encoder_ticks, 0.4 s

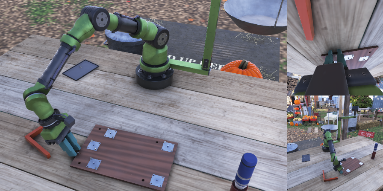R joints 28 55 12 70 -9 78 38, 499 -109 781, -2 40 -92, -100 -6 0, 17. Camera 966 331 1502, -72 -29 -64, -36 93 -1
2365,2675,2180,2843,1949,2933,2478,17

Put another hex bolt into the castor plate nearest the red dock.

2371,2683,2185,2844,1962,2930,2478,17
